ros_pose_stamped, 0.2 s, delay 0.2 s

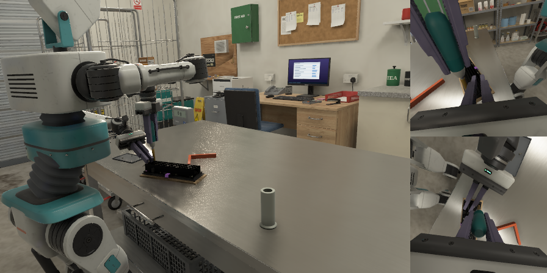R 405 -15 144, 0 0 -100, 98 18 0, 30. L 367 -20 67, -15 -87 -46, -98 18 0, 12. Base. Camera -490 -983 472, 77 59 -25, 59 -80 -6
right_pose: {position: {x: 0.4055, y: -0.0148, z: 0.1438}, orientation: {x: -0.641, y: -0.768, z: -0.002, w: 0.001}}
right_gripper: {position: 0.0303}
left_pose: {position: {x: 0.3670, y: -0.0198, z: 0.0673}, orientation: {x: 0.548, y: -0.657, z: 0.333, w: 0.396}}
left_gripper: {position: 0.0118}
base: {forward: 0.0000, left: 0.0000, turn_left: 0.000}

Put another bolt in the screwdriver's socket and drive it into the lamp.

right_pose: {position: {x: 0.4058, y: -0.0155, z: 0.1408}, orientation: {x: -0.641, y: -0.768, z: 0.000, w: 0.000}}
right_gripper: {position: 0.0000}
left_pose: {position: {x: 0.3668, y: -0.0191, z: 0.0634}, orientation: {x: 0.551, y: -0.657, z: 0.330, w: 0.395}}
